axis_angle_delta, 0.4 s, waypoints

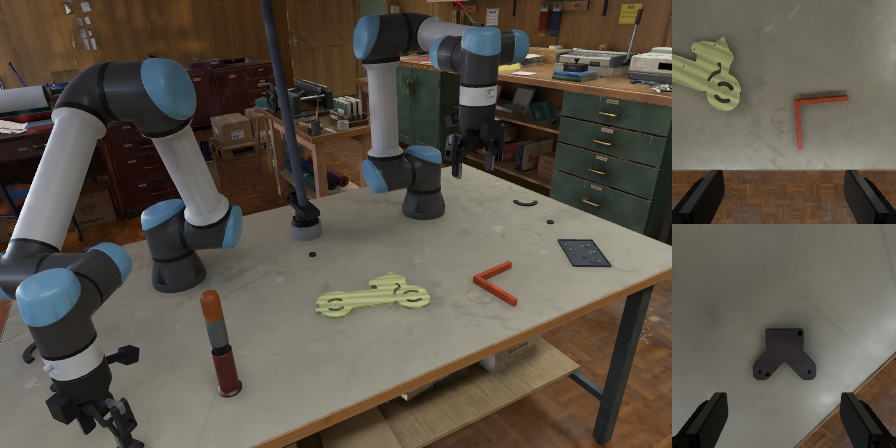R 626 -602 833, 0 0 -100, 76 65 0, 81. L 506 242 1080, 0 0 -100, 0 100 0, 85. Camera 1285 -443 1445, -83 35 -44, 42 90 -7

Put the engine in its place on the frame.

right position: 0.2 -0.2 -4.4; rotation: -0.39 -0.92 0.09 0.2
